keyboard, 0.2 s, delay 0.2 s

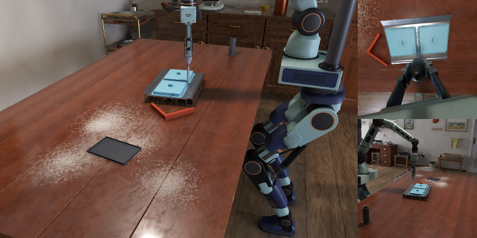R 40 358 1237, 1 100 0, 5 0 100, 36. Base. Camera 554, 0 49 87, 100 0 0

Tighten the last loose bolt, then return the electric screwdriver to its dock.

> a1 s1 x10
